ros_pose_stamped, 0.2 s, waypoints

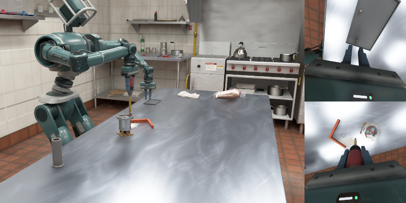R 469 -112 235, 2 -1 -100, -12 -99 0, 36. L 370 461 48, -1 0 -100, 99 14 -1, 19. Base. Camera 1095 -1598 553, -31 92 -24, 95 32 1
right_pose: {position: {x: 0.4687, y: -0.1119, z: 0.2345}, orientation: {x: 0.998, y: -0.060, z: 0.010, w: 0.003}}
right_gripper: {position: 0.0357}
left_pose: {position: {x: 0.3700, y: 0.4609, z: 0.0476}, orientation: {x: -0.657, y: -0.754, z: 0.004, w: 0.001}}
left_gripper: {position: 0.0191}
base: {forward: 0.0000, left: 0.0000, turn_left: 0.000}

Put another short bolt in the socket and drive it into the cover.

right_pose: {position: {x: 0.4686, y: -0.1119, z: 0.2354}, orientation: {x: 0.998, y: -0.060, z: 0.010, w: 0.003}}
right_gripper: {position: 0.0000}
left_pose: {position: {x: 0.3702, y: 0.4607, z: 0.0346}, orientation: {x: -0.658, y: -0.753, z: 0.003, w: 0.000}}
left_gripper: {position: 0.0142}
